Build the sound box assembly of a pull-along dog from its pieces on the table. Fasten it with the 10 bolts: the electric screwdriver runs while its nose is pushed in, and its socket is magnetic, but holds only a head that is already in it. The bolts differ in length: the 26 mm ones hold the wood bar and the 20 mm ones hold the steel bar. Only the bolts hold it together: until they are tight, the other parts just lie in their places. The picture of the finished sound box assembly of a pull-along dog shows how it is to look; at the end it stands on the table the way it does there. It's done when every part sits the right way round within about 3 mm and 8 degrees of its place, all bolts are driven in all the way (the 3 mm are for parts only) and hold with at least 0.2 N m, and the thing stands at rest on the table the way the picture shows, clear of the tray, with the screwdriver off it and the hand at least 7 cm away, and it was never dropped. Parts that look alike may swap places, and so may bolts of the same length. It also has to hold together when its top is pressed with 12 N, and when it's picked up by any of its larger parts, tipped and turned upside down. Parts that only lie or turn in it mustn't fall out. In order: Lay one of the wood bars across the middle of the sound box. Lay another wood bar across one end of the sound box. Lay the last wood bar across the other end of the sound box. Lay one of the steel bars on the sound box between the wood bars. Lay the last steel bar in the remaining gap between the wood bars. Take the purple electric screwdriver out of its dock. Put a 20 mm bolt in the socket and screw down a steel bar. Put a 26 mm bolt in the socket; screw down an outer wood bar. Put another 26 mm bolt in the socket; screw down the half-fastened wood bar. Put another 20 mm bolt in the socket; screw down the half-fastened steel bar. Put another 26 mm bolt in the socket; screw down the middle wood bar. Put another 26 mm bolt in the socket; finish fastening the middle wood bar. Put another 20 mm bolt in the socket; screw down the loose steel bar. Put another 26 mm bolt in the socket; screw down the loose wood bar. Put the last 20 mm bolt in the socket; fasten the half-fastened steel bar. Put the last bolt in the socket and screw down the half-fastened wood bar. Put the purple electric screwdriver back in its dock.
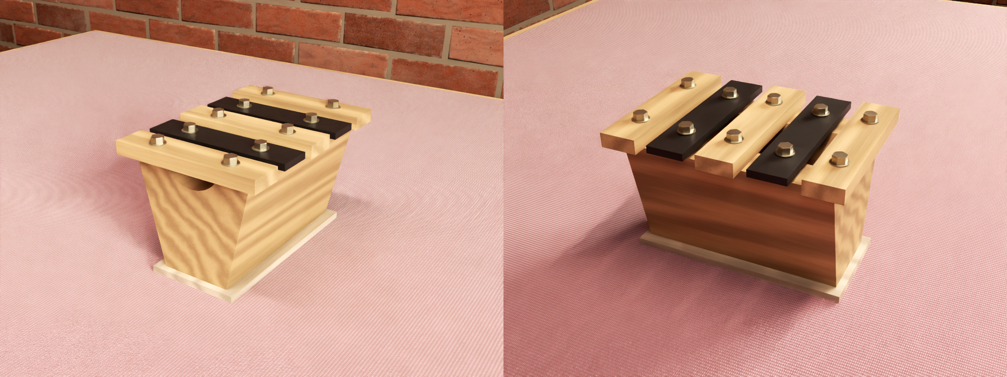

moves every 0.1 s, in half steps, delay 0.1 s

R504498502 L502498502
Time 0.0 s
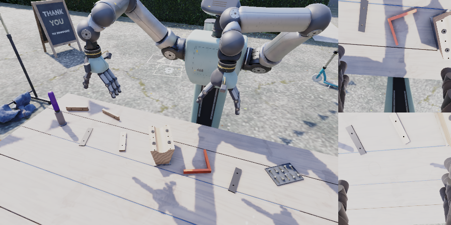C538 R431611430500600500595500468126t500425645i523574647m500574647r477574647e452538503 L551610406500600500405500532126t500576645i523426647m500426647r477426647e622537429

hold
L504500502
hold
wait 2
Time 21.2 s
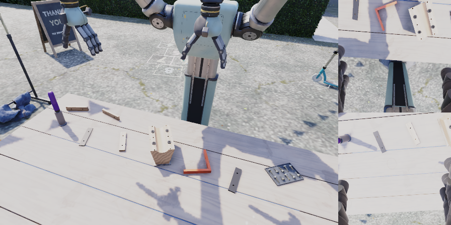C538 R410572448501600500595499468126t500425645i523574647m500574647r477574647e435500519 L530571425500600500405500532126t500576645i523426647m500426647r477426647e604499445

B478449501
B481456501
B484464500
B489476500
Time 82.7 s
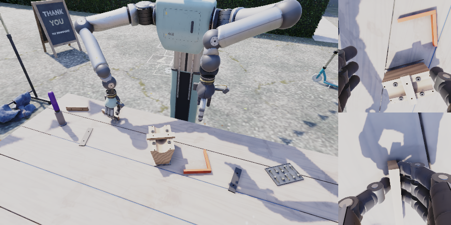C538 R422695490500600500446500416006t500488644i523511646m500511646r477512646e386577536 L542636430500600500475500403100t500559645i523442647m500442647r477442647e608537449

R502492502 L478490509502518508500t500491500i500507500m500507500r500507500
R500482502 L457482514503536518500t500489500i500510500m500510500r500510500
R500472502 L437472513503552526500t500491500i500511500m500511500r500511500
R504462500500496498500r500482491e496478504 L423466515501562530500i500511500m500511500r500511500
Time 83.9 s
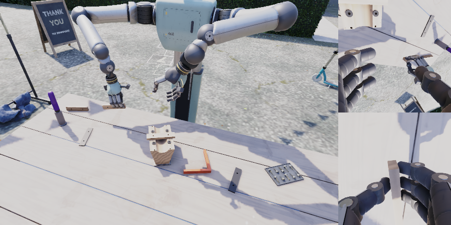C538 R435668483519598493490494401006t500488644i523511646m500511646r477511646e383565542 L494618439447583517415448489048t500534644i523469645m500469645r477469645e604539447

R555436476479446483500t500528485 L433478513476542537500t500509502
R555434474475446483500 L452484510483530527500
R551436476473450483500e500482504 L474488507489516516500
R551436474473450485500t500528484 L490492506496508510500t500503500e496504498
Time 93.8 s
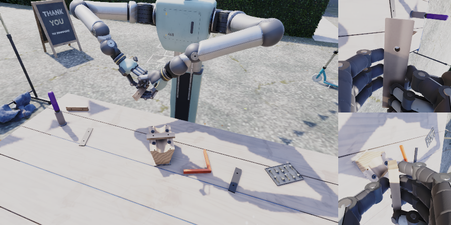C538 R472624463567570477567429478012t500484645i523514646m500514646r477514646e383557543 L471624451430567524436426520024t500522644i523480646m500480646r477480646e595552442

Rt500491499r500509500
Rt500495500r500505501
hold
hold
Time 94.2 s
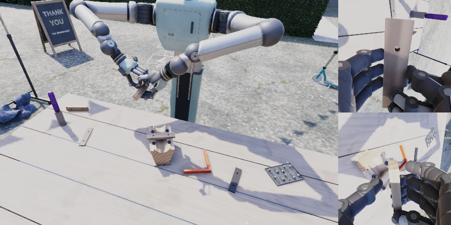C538 R472624463567570477567429477033t500474645i523524646m500525646r477525647e383557543 L471624451430567524436426520024t500522644i523480646m500480646r477480646e595552442

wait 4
R500494502 L504500502
R492488506 L508502500502502504500m500518494
R482480509 L514508497504502508500
R473474511498498502500 L526520493507502514500
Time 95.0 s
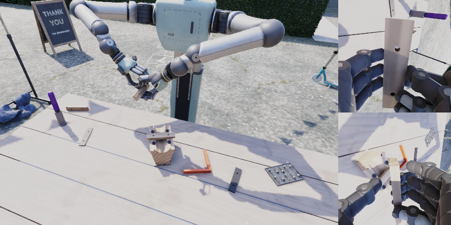C538 R470622463567570477567429477034t500473645i523525646m500525646r477525647e383556544 L472625451429565525438424520024t500522644i523480646m500480646r477480646e596552442

R469468511494494504500 L545536488515504527500
R472476507490488508500t500497500i500504500m500503500r500503500 L557544483518506535500
R478492499481476515500t500494500i500507500m500507500r500506500 L561546483516506537500
R484510493473466521500t500490500i500510500m500510500r500509500 L551536486515506531500
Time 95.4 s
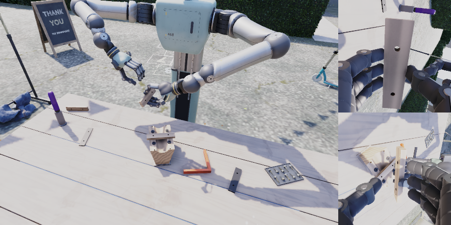C538 R463617465566572477571431487037t500472645i523526646m500526646r477527647e382555550 L481632448418547534455412513024t500522644i523480646m500480646r477480646e607565445

R490524492467456527500t500489500i500511500m500511500r500511499 L532524493509504518500
R492532490465450530500t500488500i500511500m500512500r500512500 L514510499504502510500
R494536490463446532500t500487500i500512500m500512500r500512500e512482458 L506502502502500504500
R496536490463442530500t500487500i500512500m500512500r500512500
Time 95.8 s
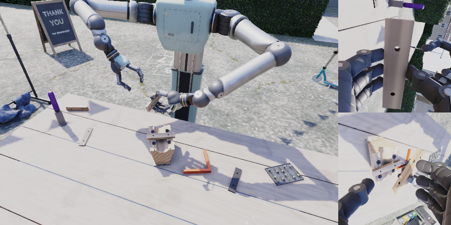C538 R461623462558579480581448529061t500460645i523539646m500539646r477539647e383553545 L487637446414534538467406509024t500522644i523480646m500480646r477480646e614574448

R499536488465442530500t500487500i500512500m500512500r500511500
R497538488467442531500t500487500i500512500m500511500r500511500
R497536488469442531500t500489500i500510500m500510500r500510500 Lt500470486
R494532490473444527500e520484459
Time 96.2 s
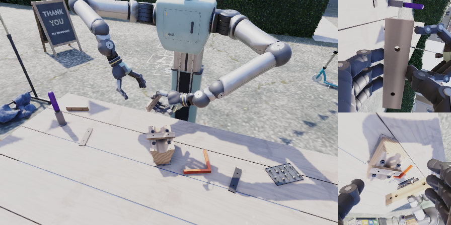C538 R460632459548586482566479572090t500446645i523554647m500553647r477553647e386550536 L487637446414534538467406508024t500522644i523480646m500480646r477480646e614574448

R496524492479454521500
R498518494485466517500
R500512500491480512500
R500504502496490506500 Lm500518493
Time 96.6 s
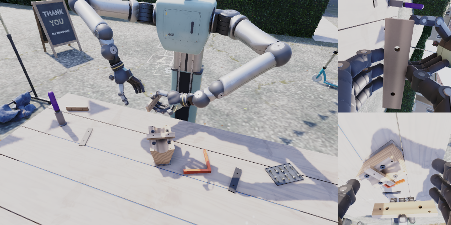C538 R459637457540590483542498591099t500441645i523558647m500558647r477558647e389548529 L487637447414534538467406508024t500522644i523480646m500480646r477480646e614574448

hold
hold
hold
hold
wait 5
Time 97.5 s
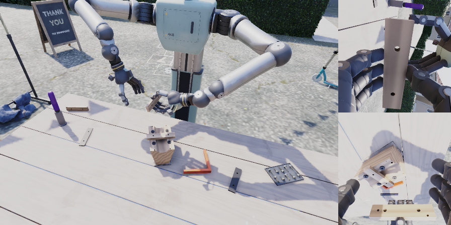C538 R459637457539591483540500592100t500441645i523558647m500558647r477558647e390547529 L487637447414534538467406508024t500522644i523480646m500480646r477480646e614574448

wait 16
Lt500471486
hold
hold
hold
R490498506502500506500 L500502502504498494500
R471496511505500514500 L502504502509494486500
R451494518511500527500 L502506502515488477500
R435494523516500537500 L504510500521482467500e486476491
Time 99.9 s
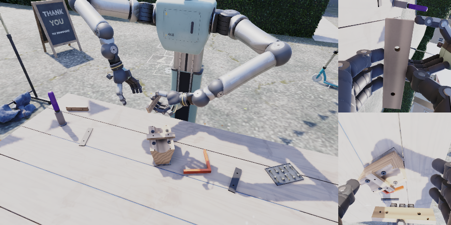C538 R454637459532594486540500592100t500441645i523558647m500558647r477558647e390546528 L487638447415538537460408503024t500522644i523480646m500480646r477480646e614574448

R433494521518500539500 L504512500526480459500
R437496521516500539500 L506514500526476455500
R455496518513500529500 L506516500526472455500
R473496511507500516500 L506514502526468455500
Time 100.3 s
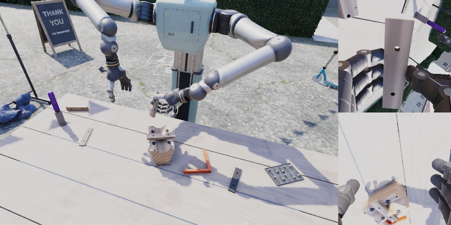C538 R440637463506600498539500592100t500441645i523558647m500558647r477558647e395538523 L488641446424556533436426478024t500522644i523480646m500480646r477480646e611568446

R490498508504500508500 L504514504524468455500
Re508490490 L504516504522466457500
R500498502500500502500 L504516500520462457500
L504516500516462459500
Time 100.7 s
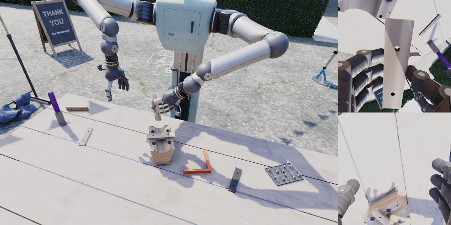C538 R437636464501600500540500592100t500441645i523558647m500558647r477558647e398536521 L490645446438573527426456449024t500522644i523480646m500480646r477480646e605564444

L504516500514460461500
L504514502514456461500
L502514502512454460500
L502516502510454462500e432482491
